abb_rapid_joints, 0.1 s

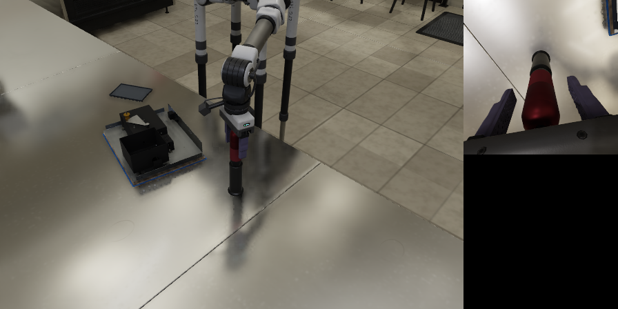R joints -75 102 109 67 71 77 41, 704 441 175, 1 -1 -100, -47 -88 0, 70. Torso joints 677. Base. Camera 1404 923 856, -62 -44 -64, -58 82 0
MoveAbsJ [-75.3,102.2,109.0,67.0,70.6,77.3,40.6], vmax, fine, tool0;
g_MoveTo 69.8;
Set_torso [677.2];
Set_base [0.0,0.0,0.0];

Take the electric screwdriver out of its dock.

MoveAbsJ [-75.3,102.0,109.1,67.1,70.8,77.1,40.5], vmax, fine, tool0;
Set_base [-0.2,-0.2,0.0];
